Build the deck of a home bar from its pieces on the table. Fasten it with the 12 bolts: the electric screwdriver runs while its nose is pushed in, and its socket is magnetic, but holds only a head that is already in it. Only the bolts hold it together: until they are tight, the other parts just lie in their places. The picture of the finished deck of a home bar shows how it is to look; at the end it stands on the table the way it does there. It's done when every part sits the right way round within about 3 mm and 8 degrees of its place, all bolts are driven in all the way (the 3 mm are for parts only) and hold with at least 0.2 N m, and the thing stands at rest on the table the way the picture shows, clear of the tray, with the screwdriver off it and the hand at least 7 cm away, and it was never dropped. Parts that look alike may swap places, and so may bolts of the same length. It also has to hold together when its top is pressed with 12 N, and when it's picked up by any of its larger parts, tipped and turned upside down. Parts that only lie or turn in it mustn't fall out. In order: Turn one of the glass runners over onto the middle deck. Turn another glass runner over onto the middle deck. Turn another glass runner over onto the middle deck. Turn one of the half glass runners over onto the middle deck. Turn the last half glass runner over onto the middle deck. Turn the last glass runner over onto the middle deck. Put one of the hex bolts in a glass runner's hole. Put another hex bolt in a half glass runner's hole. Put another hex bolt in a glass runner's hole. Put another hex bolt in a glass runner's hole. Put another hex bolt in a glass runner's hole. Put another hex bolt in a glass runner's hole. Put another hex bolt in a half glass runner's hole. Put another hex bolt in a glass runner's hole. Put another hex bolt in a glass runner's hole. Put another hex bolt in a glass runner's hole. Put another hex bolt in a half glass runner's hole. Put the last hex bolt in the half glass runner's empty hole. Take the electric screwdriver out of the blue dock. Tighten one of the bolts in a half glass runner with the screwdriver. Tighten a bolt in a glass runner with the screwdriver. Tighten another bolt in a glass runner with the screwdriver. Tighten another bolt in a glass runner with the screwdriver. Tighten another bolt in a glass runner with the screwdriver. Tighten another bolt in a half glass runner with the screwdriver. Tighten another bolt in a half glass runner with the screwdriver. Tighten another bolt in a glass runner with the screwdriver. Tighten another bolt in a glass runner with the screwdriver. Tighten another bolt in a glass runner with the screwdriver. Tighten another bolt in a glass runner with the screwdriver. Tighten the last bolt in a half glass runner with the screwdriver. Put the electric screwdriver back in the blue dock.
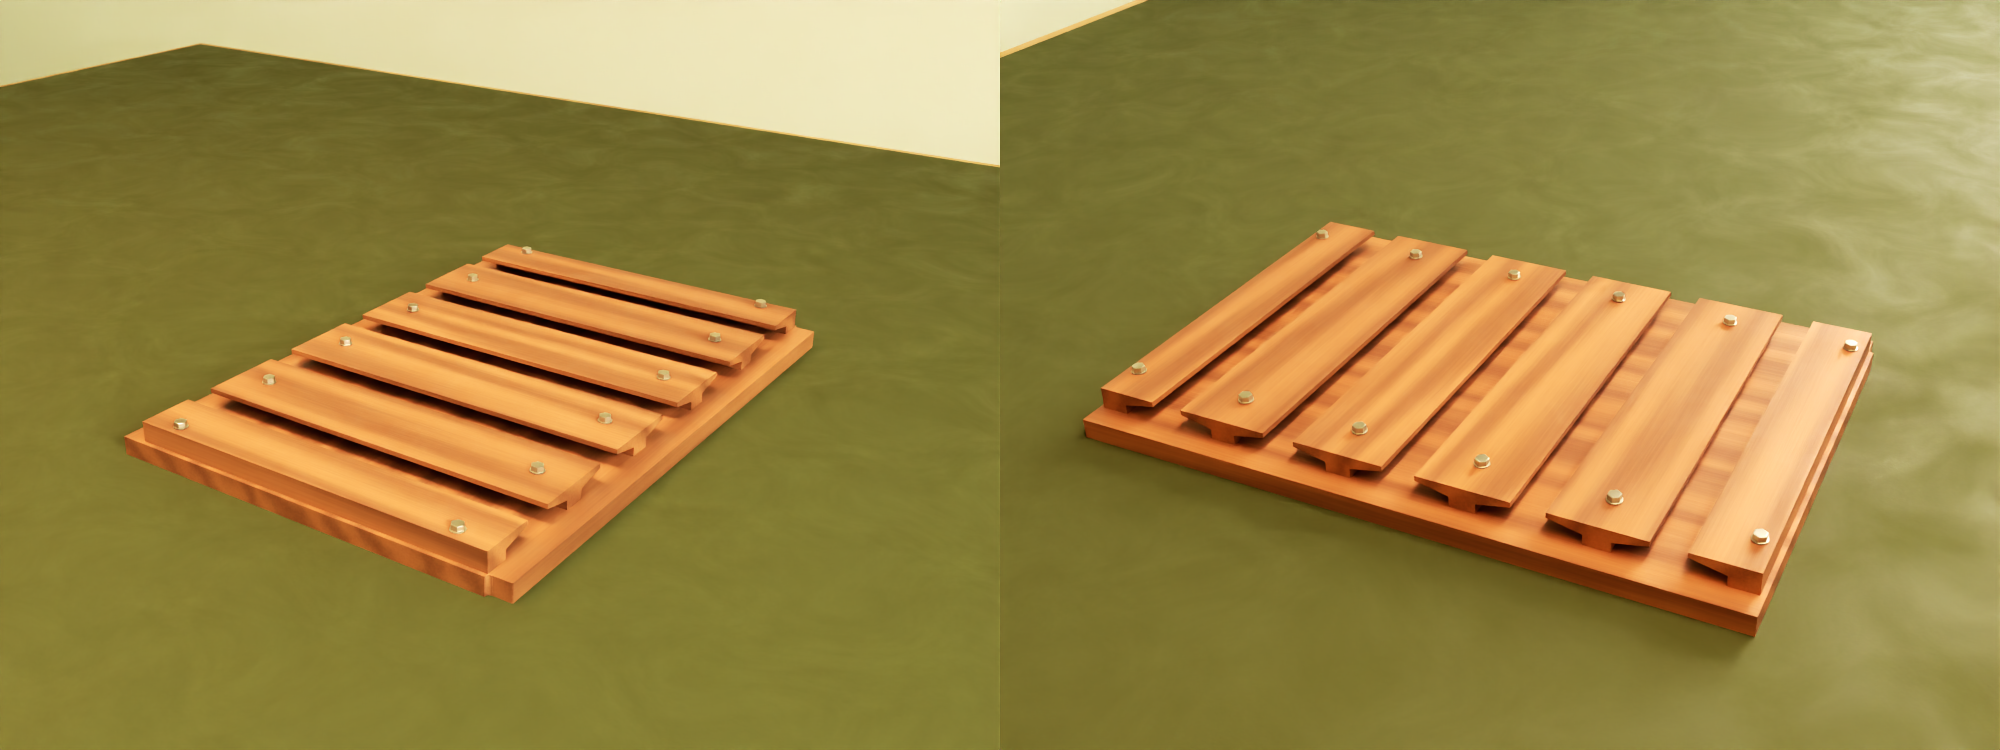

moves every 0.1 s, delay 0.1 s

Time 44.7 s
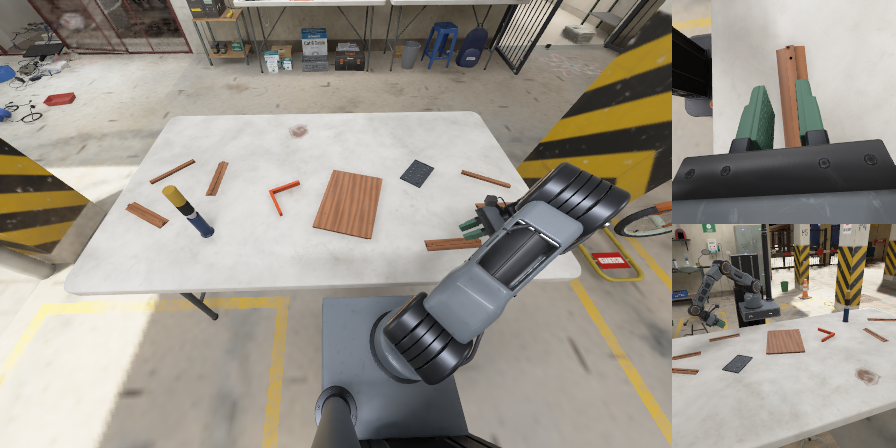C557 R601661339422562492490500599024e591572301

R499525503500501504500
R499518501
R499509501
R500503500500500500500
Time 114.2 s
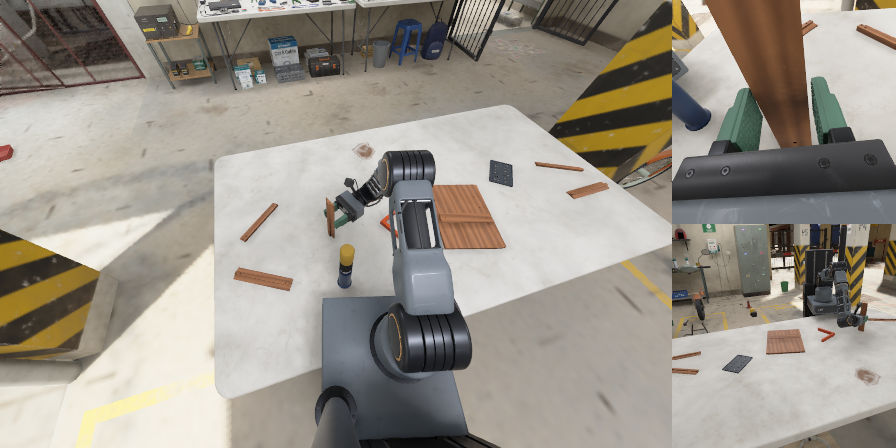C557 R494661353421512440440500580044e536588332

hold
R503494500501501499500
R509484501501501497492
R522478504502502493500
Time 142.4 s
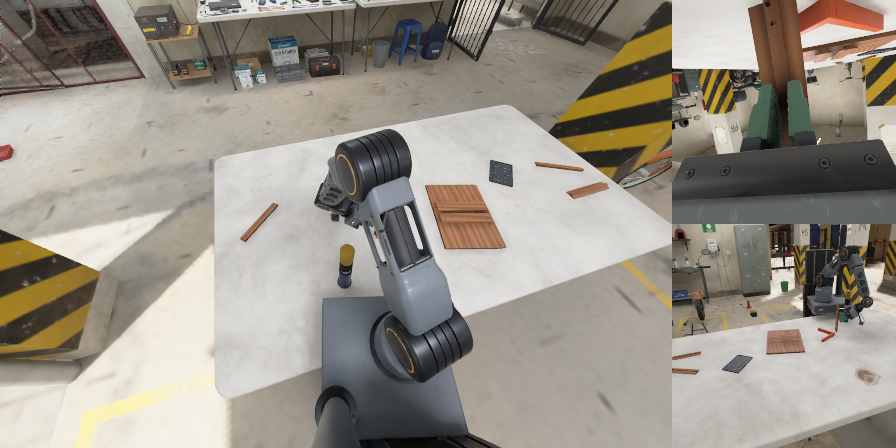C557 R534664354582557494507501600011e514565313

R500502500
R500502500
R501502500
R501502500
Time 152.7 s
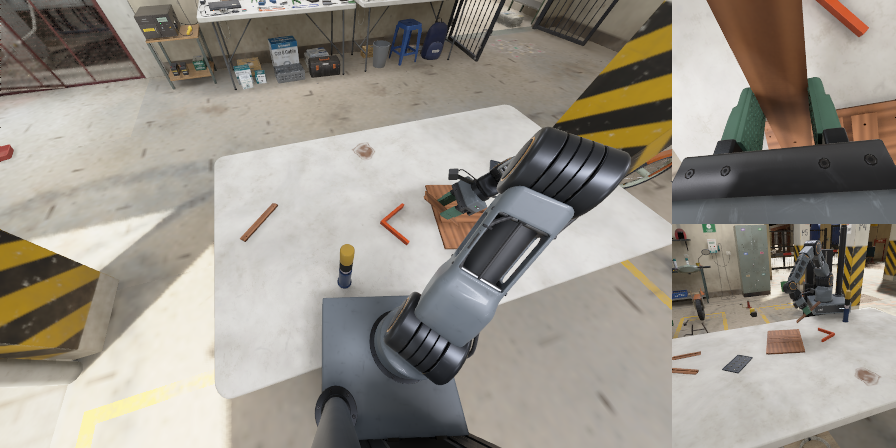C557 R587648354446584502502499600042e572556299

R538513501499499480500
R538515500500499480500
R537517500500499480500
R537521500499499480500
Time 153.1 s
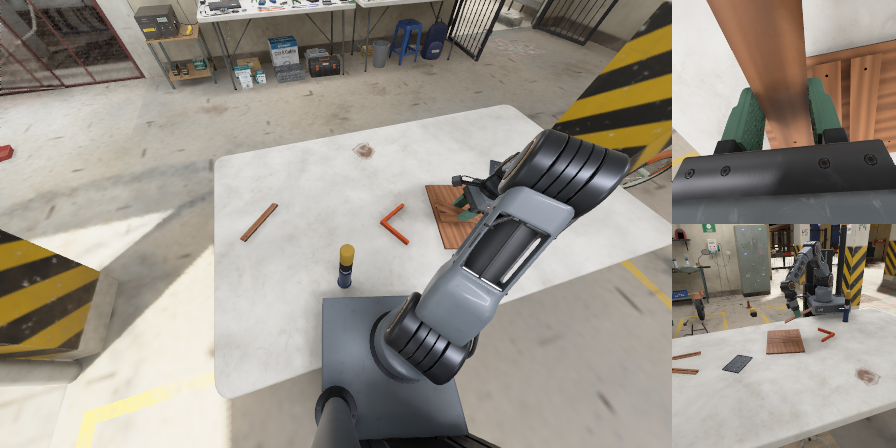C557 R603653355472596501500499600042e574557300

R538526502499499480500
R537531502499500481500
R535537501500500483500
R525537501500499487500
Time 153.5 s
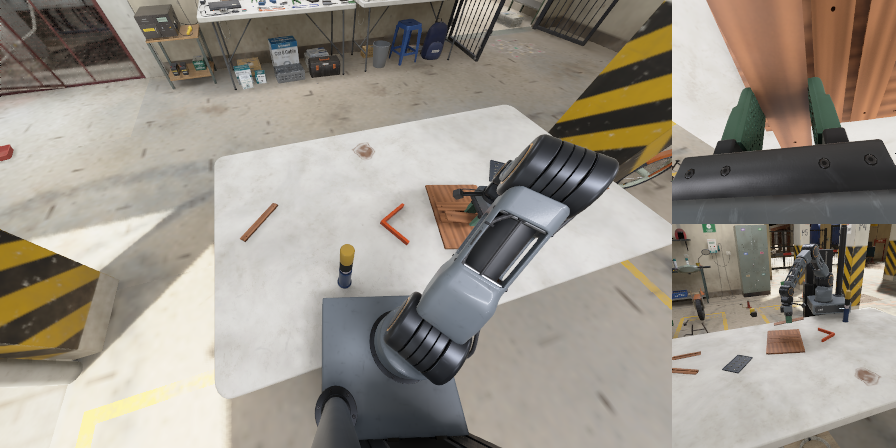C557 R619663356499600500499500600042e577562303

R514533500500499492500
R505525500
R500519500500500499500
R499511500
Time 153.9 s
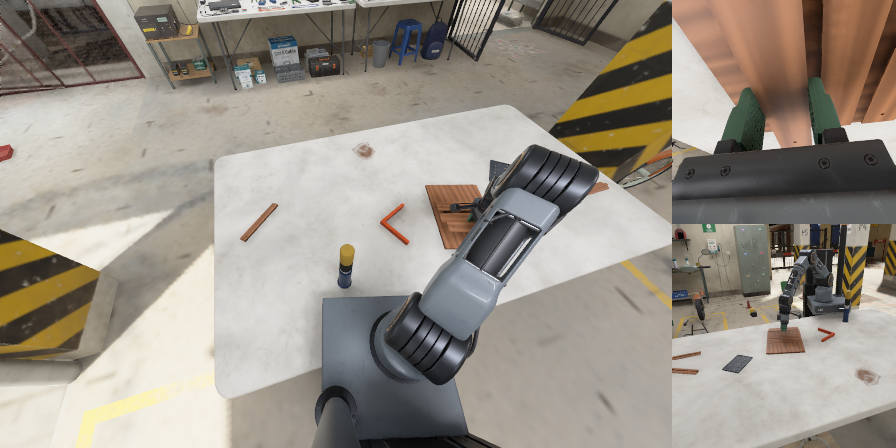C557 R626676356512599500498500600042e581569307

R499505500
hold
hold
hold
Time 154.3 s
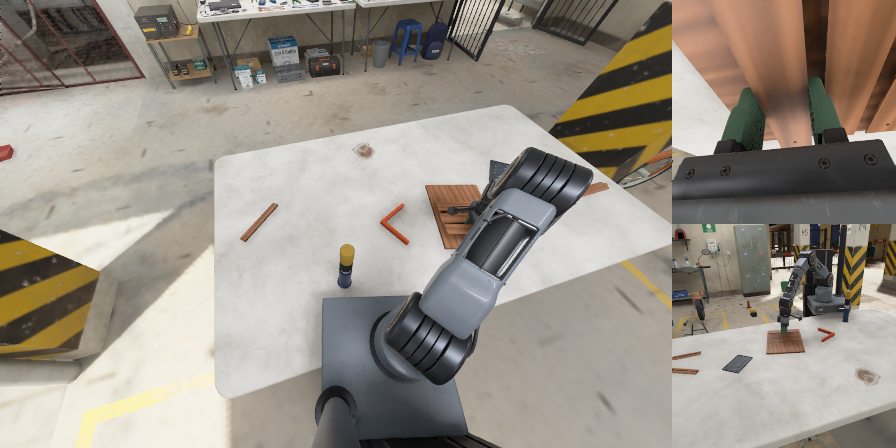C557 R626679356512599500498500600042e582571308

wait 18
R500502500
R500504500
R500504500500500499500
R500503500
R499502499
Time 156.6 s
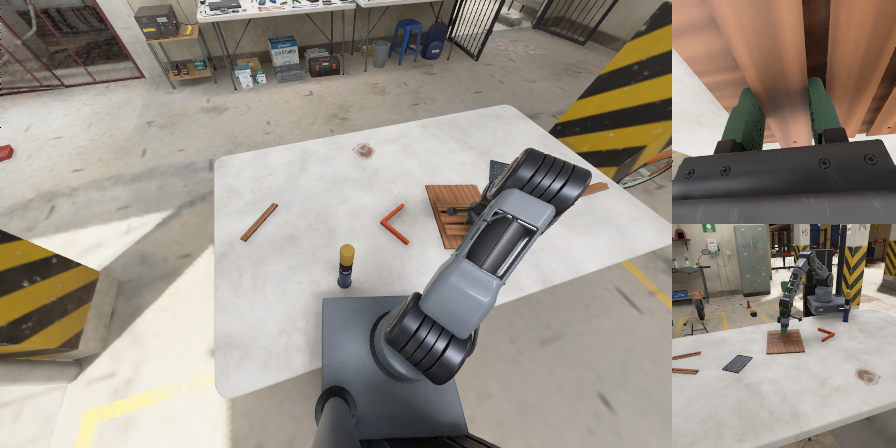C557 R626681356512599500498500600042e582572309

R499502499
R500502500
hold
R500501501
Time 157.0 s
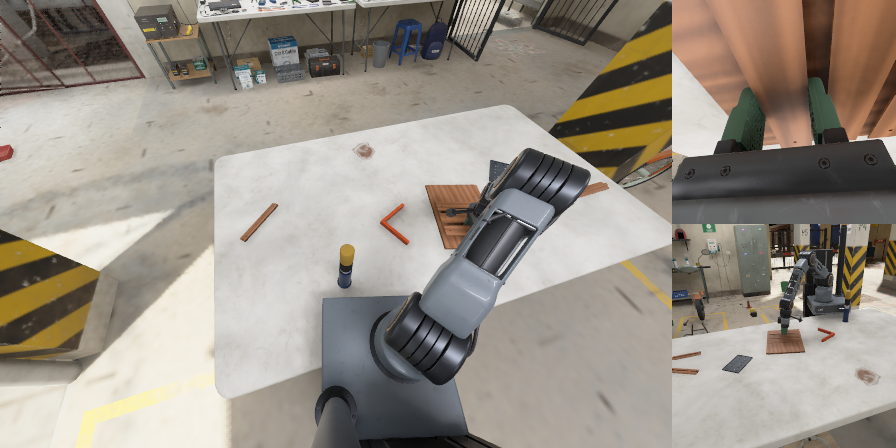C557 R626681356513599500498500600042e582572309

R500501500
R500502500
R500502500
R500502500
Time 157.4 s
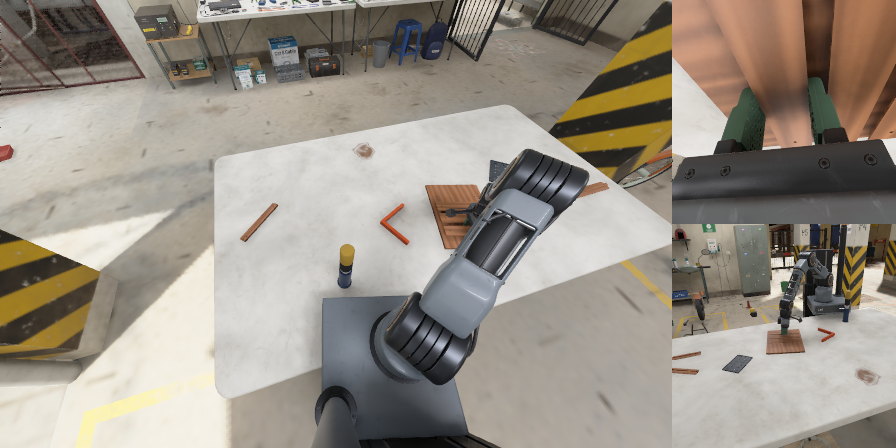C557 R626682356513599500498500600042e582572309

hold
hold
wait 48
R499501500500500501514
R499501500500500501506
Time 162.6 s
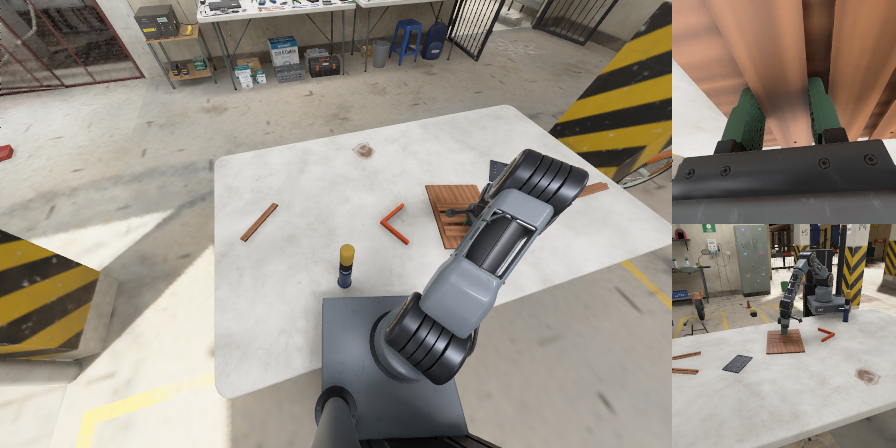C557 R626682356513599500498500600042e582572309

hold
R500501500
R501500500500500500500
R500497501
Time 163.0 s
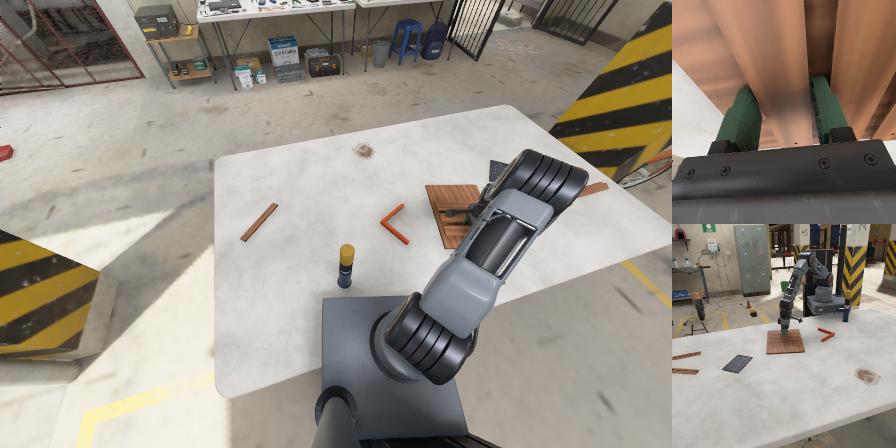C557 R625683356512599500498500600048e582573309

R500493500
R500490500
R500489500
R494483500499496500500
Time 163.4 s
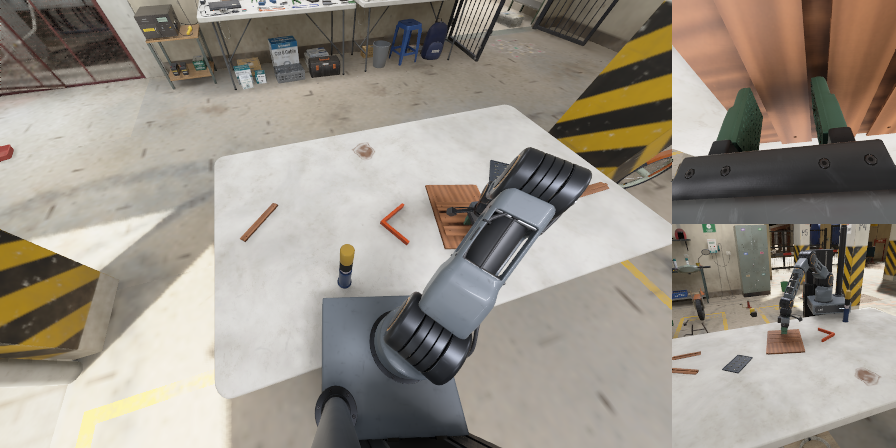C557 R626680356513599500498500600048e582571309

R486478499499492500500
R477479498498487499500
R471485498497483499476
R468490499496481499500
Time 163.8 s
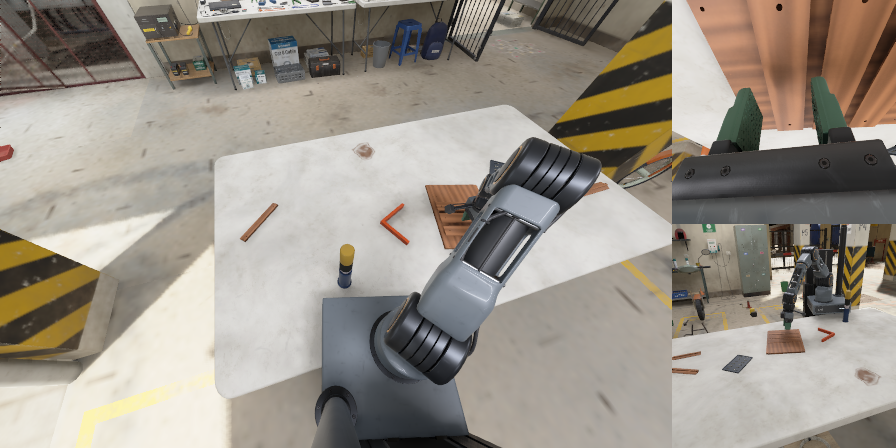C557 R619672355513599500484502599048e577565306

R468493498496480498500
R469494498496480498500
R470494499496481499500
R470495500496481499500
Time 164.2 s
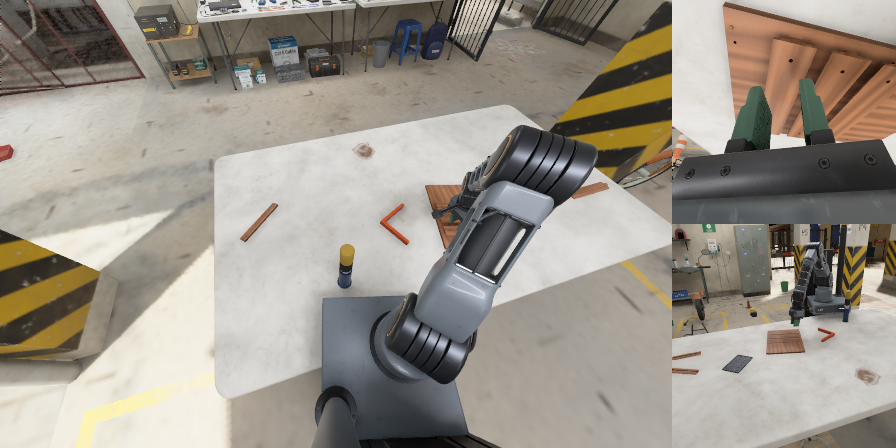C557 R606669354516599499457508590025e569559305

R470497500496480498500
R469497500496480498500
R469496499496481498500
R469496499496481498500
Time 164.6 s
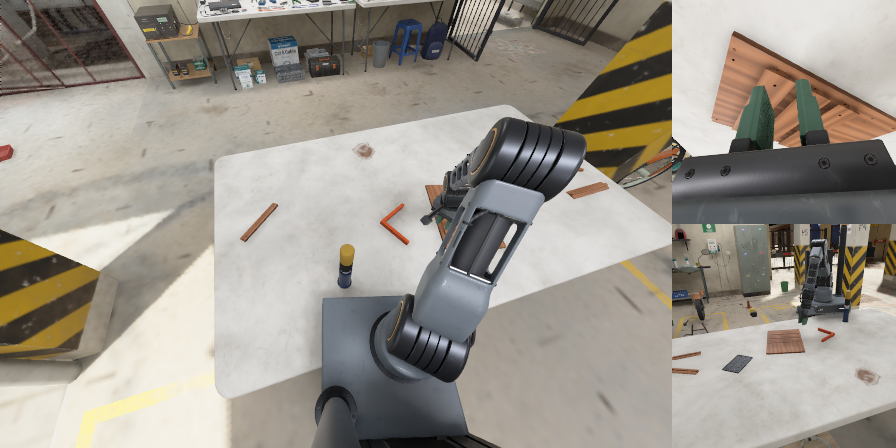C557 R593667354519598498434515574024e562555304

R470497499496480498500
R470497500496480498500
R470497500496481498500
R469497500496481498500
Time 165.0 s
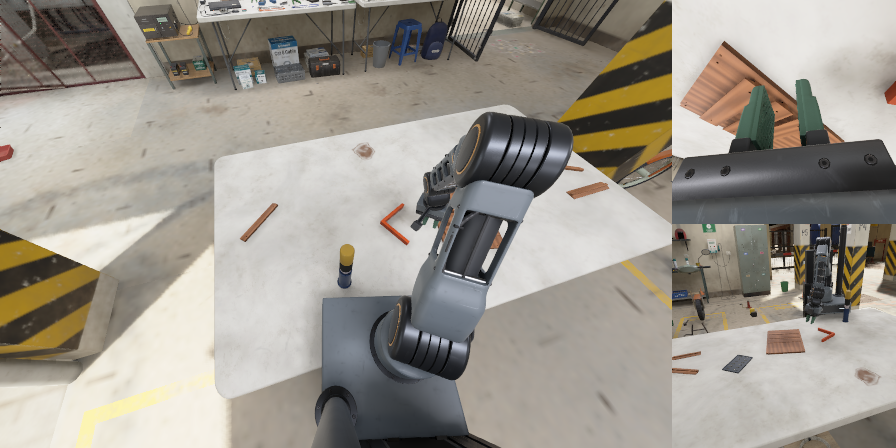C557 R580665354523597499416521551024e554552303

R469498500496481498500
R469499501496481498500
R470500501495481498500
R471499502495481497500
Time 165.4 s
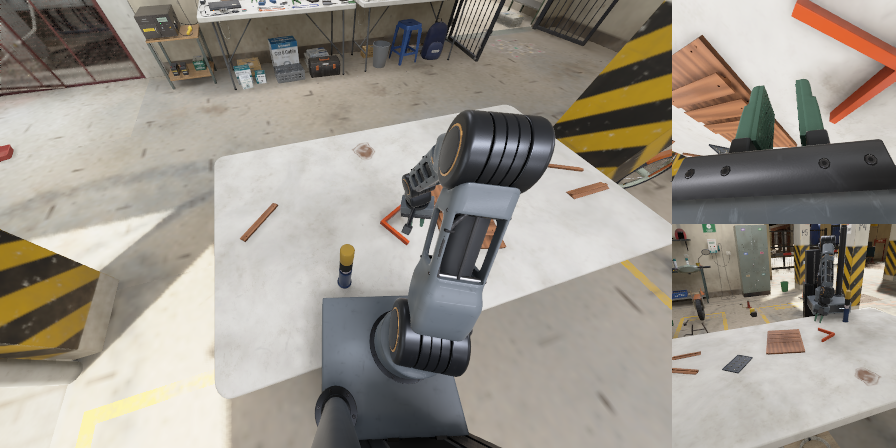C557 R568665354527596500407526525024e548550302

R471498502496481497500
R470499501496481497500
R469499502496480497500
R469499502496480497500
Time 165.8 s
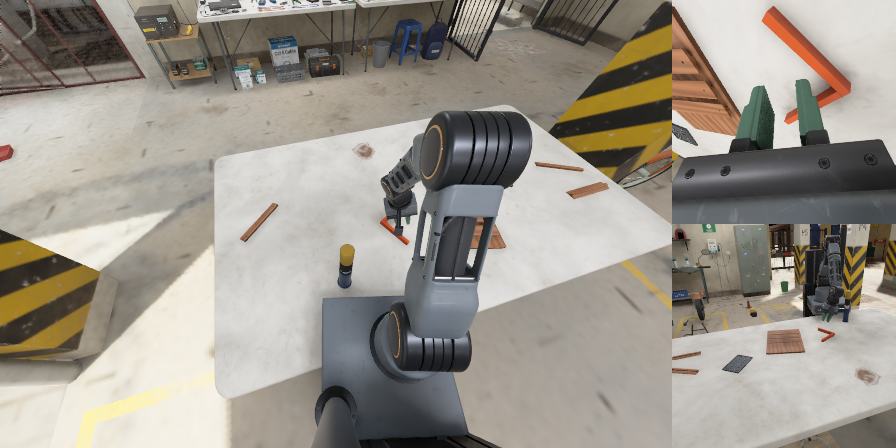C557 R555664355531595502405531496024e541550302

R470499502496481497500
R470499502496481497500
R469499504496481497500
R468500504496481496500
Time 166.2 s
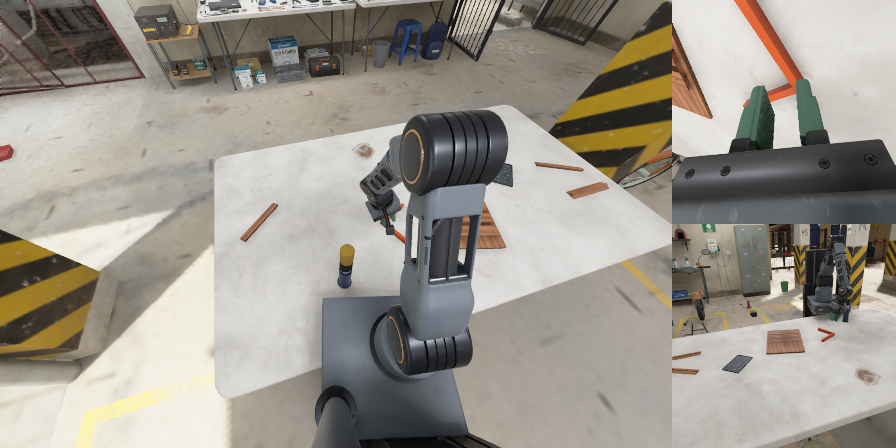C557 R542664356535594506412535468024e534550302

R469500503496481496500
R470500502496481496500
R469500503496481496500
R468500504496481495500
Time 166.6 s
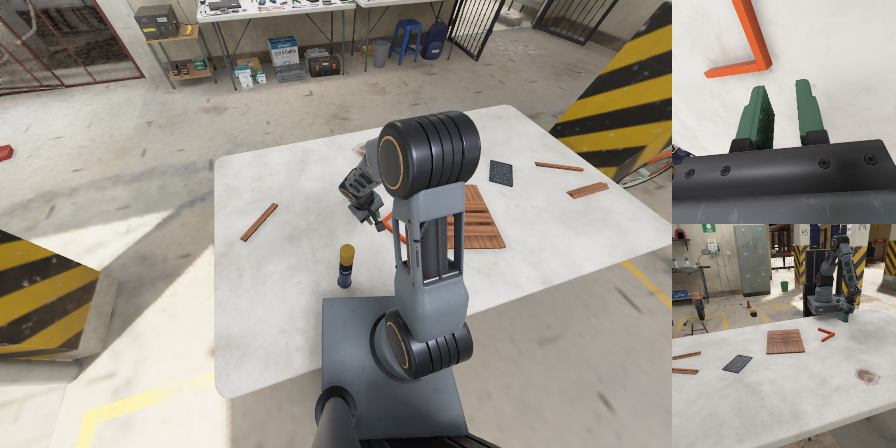C557 R529663357538592510427537443024e527551302

R468500505496481495500
R468500505496481495500
R467500504496481495500
R466500504496481495500
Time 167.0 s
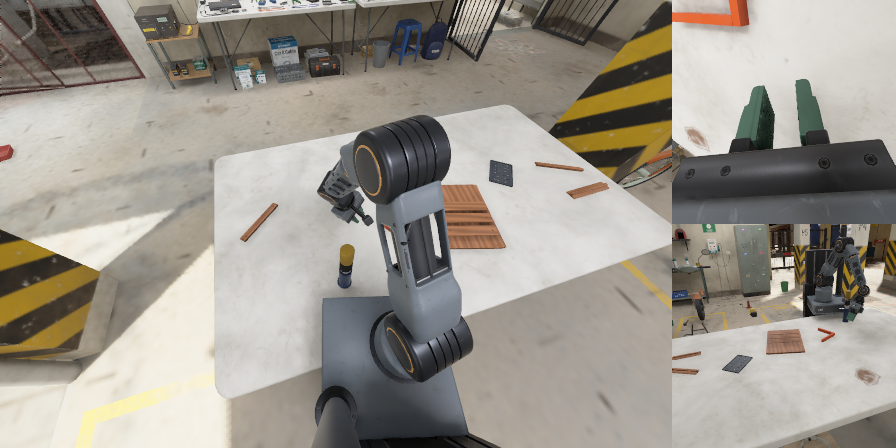C557 R516663359542589516448538423024e520553302

R466501504496481495500
R467501505496482495500
R467501506496482494500
R466501506497481494500
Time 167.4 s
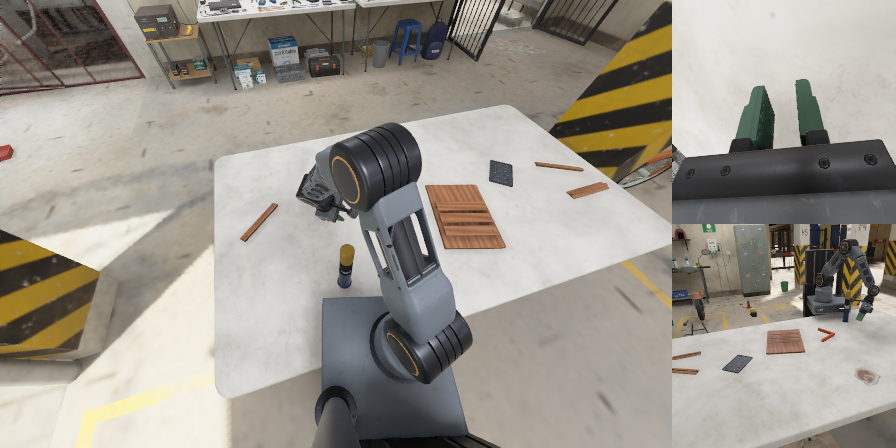C557 R502664361543587522473536411024e512556302

R466502505497481494500
R465501504497481494500
R464501505497481494500
R464502505497482493500
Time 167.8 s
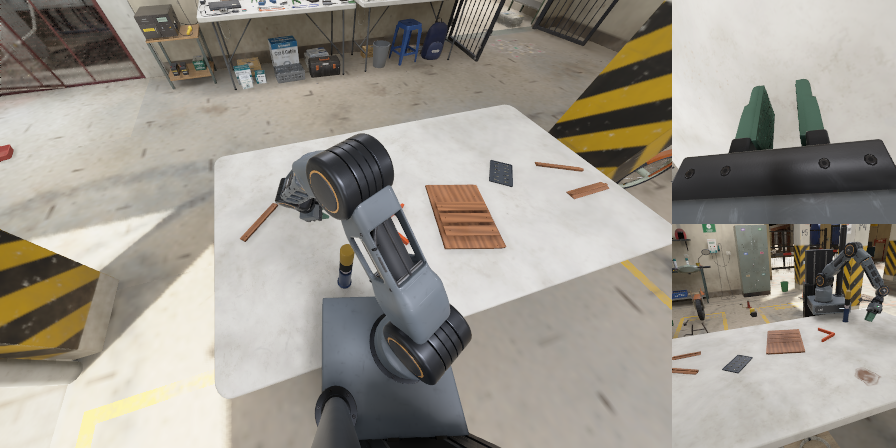C557 R487664363544584530502533406024e504561302

R464503505497482493500
R463503505497482493500
R462502505497481493500
R461503505498481493500
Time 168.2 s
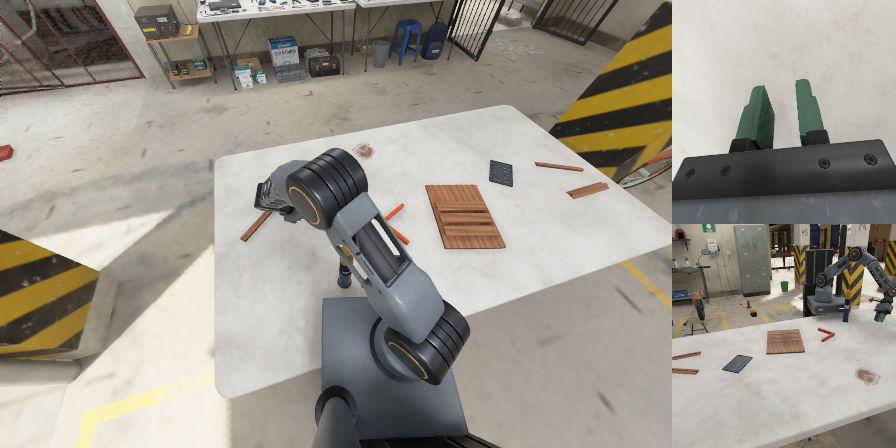C557 R472665365544581538530526408024e496567302

R462503506498482493500
R461504506498482492500
R460505505498482492500
R460507504499482492500
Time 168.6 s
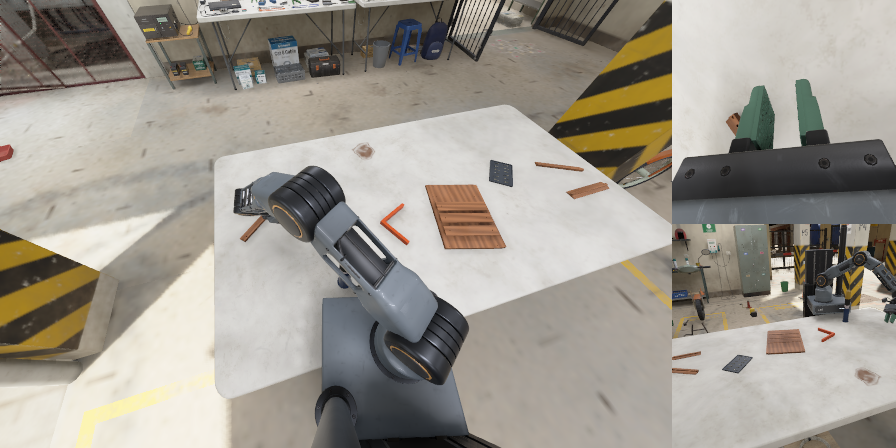C557 R455667367542578547556518419024e488575301

R462508504499482492500
R461509504499482491500
R461510504499482491500
R464512504499483492500
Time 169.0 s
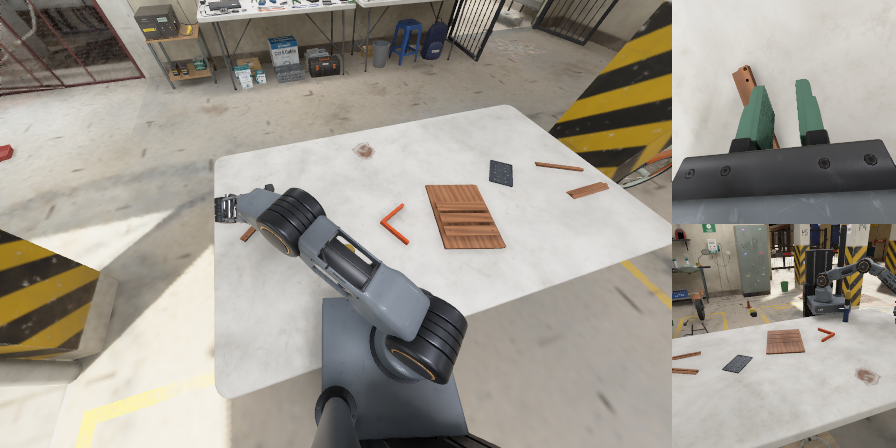C557 R439670369539574555576508436024e480587300

R468514504500485493500
R479515503500490496500
R490515501500495498500
R497510500
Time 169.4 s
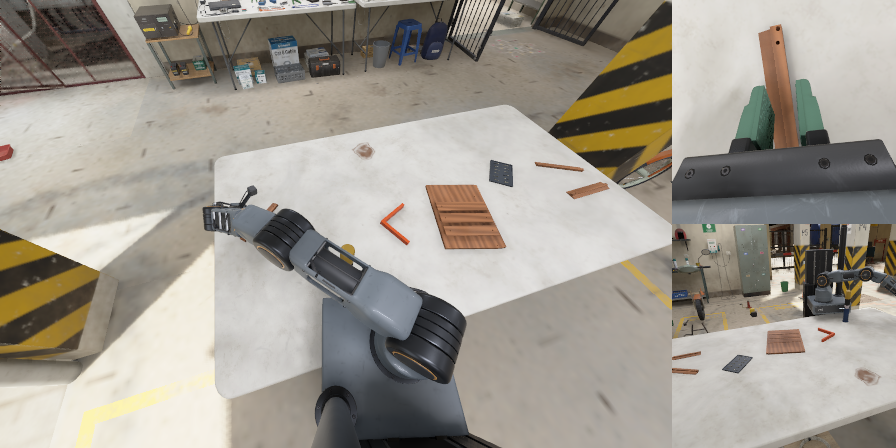C557 R428676370535571561587500450024e475601299

hold
hold
hold
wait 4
R500501500
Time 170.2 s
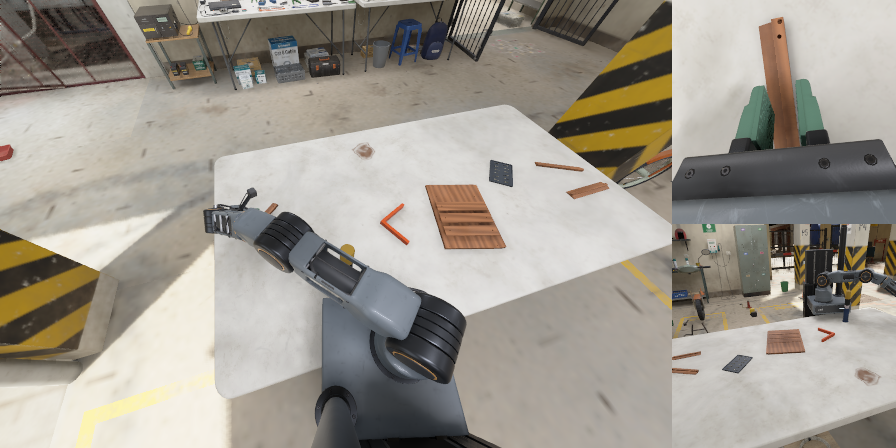C557 R427678370535571562587500451024e474604299

R500504500
R501507500
R501508500
R501506500
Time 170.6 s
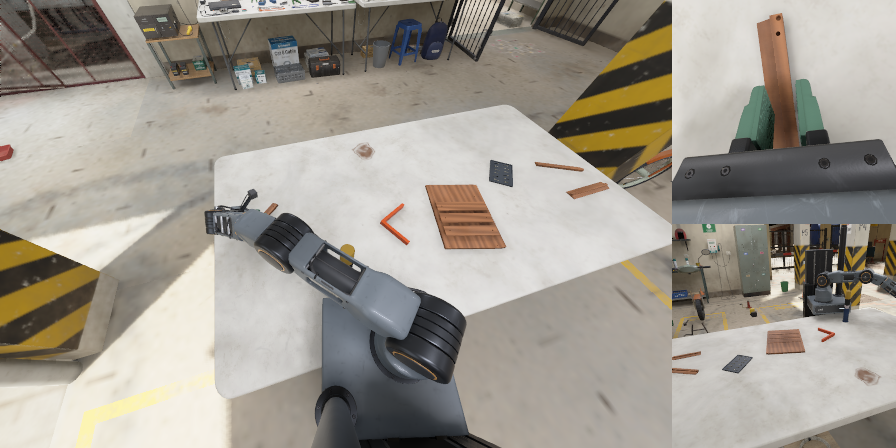C557 R427679370535571562587500451024e474605299

R500505500
R500503500
R500502499
R500501499
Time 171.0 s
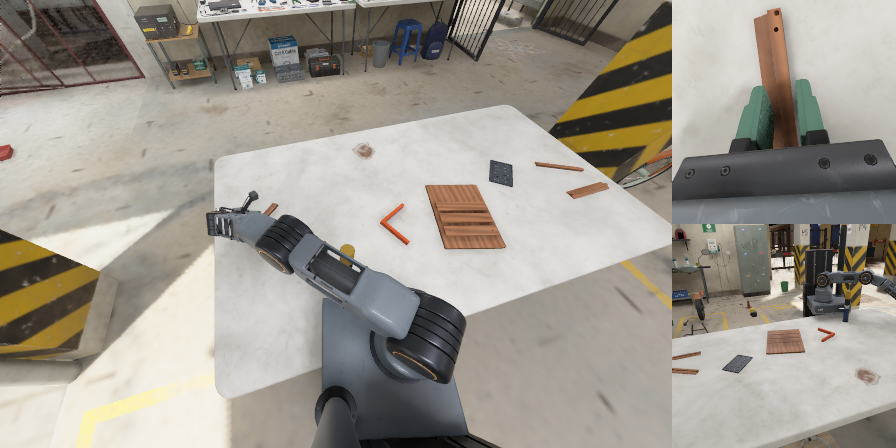C557 R427681370535571562587500451024e474607299

R500501500500500500484
hold
hold
hold
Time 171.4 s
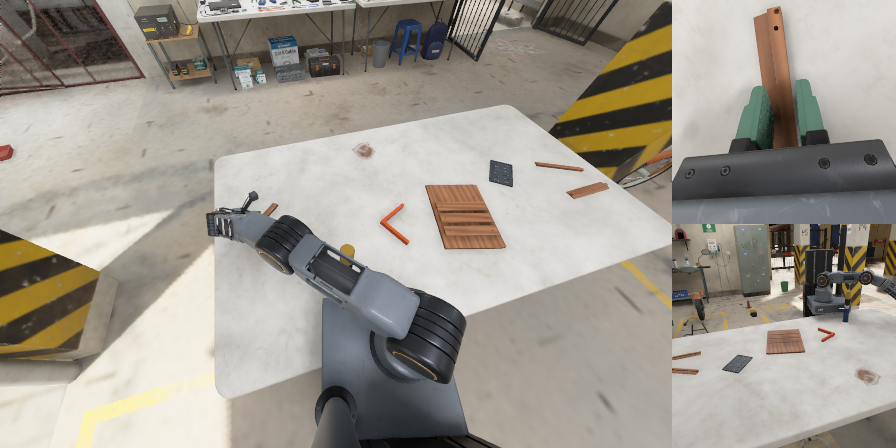C557 R427682370535571562587500451024e474607299

hold
hold
R500501500
hold
R500501500500500500495
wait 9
R501498500
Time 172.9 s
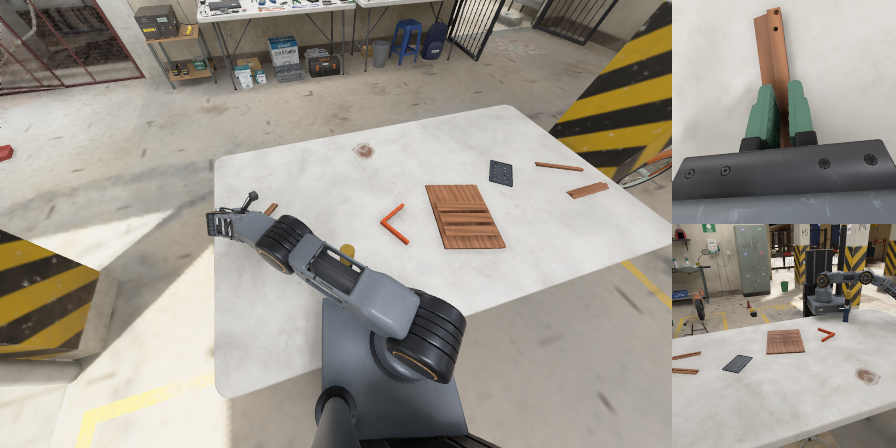C557 R427681370534571562587500451012e474606299

R505488500498500501500
R511476499496501504500
R522469498492503508500
R532469497488504511500
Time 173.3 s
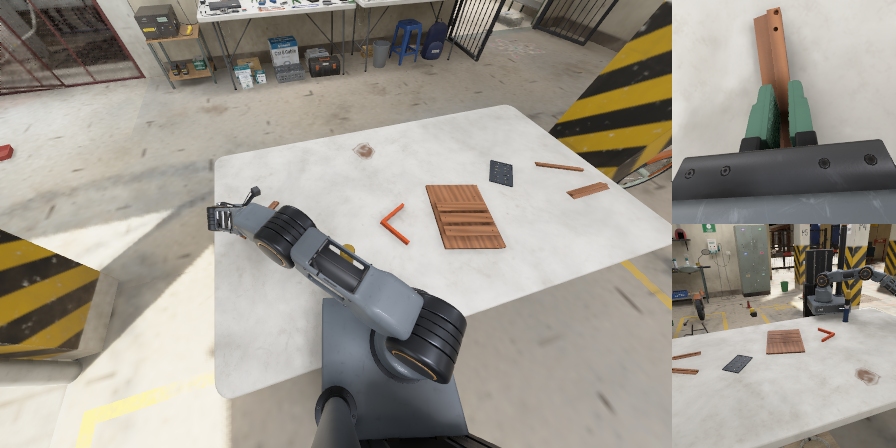C557 R430675369532574559587502450012e475599300

R537473497486504512500
R537479497485504513500
R536483497485504513500
R536485497485504513500
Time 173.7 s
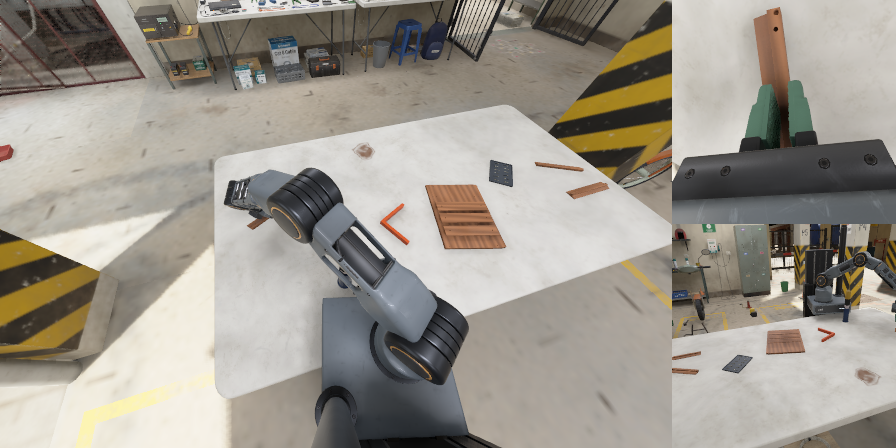C557 R445665368520589541583506445012e487576301

R536488497486504512500
R537490498486504512500
R537491497486504513500
R536491497486504513500
